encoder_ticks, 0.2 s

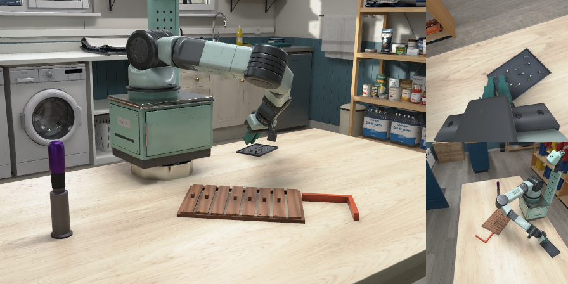R joints -18 92 64 115 -63 39 -63, -1 364 814, -67 9 -74, 12 99 1, 11. Camera 1345 -840 1243, -77 59 -24, 61 79 1
1845,3096,2775,3358,1328,2486,1336,11

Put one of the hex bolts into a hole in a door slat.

1830,3103,2748,3381,1298,2417,1385,11
